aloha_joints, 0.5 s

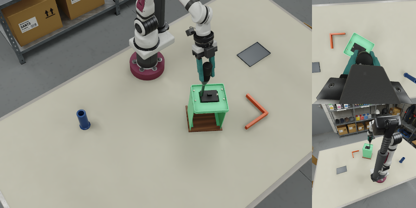R joints -2 -2 105 -24 67 -4, 383 -4 1091, 35 -7 -94, -17 -99 1, 36. Camera 899 -643 2135, -43 33 -84, 61 79 0
[-0.038, -0.036, 1.831, -0.413, 1.169, -0.074, 0.45]

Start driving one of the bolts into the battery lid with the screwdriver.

[-0.037, -0.032, 1.837, -0.408, 1.163, -0.071, 0.01]
